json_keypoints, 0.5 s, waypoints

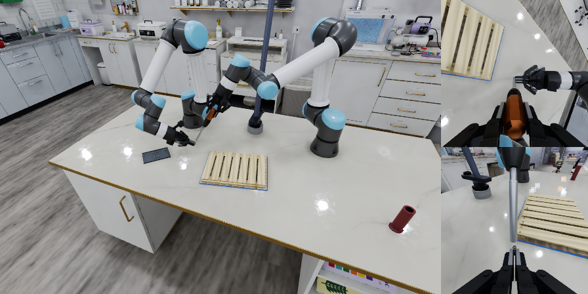R 370 -260 87, -41 73 -54, 87 49 0, 2. L 306 -151 261, 26 -43 -86, 43 -75 51, 29. Camera 1223 292 805, -73 -32 -60, -39 92 -3
{"right": {"points": [419.1, -347.8, 152.2, 360.1, -265.5, 86.9, 378.9, -254.8, 86.9]}, "left": {"points": [275.0, -99.3, 364.1, 316.7, -169.6, 272.9, 295.7, -133.2, 248.3]}}

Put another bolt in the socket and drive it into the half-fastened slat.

{"right": {"points": [417.6, -349.1, 149.7, 357.1, -262.5, 91.9, 374.5, -252.7, 91.8]}, "left": {"points": [274.8, -99.0, 364.8, 312.6, -162.5, 269.0, 299.7, -140.1, 253.8]}}
